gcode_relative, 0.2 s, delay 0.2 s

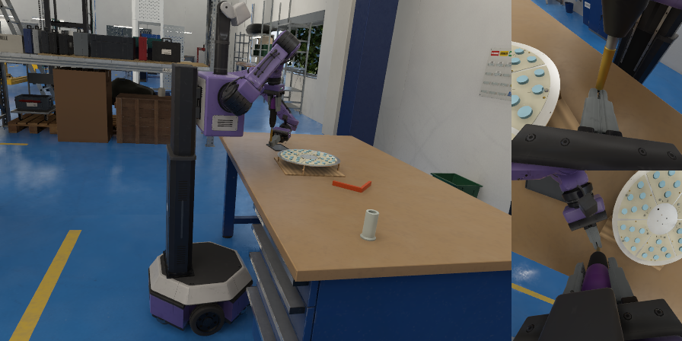R 361 114 264, 14 9 -99, 53 -85 0, 35. L 367 121 81, -70 -59 -40, -64 77 0, 2. Base. Camera -311 -1701 523, 30 91 -29, 95 -29 8

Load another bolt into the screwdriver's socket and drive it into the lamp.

T1 G91 G1 X0.6 Y-1.6 Z0.2 A0.4 B-0.1 C-8.4 S0.1
T2 G91 G1 X0.0 Y0.0 Z0.0 A0.0 B0.0 C0.0 S0.0
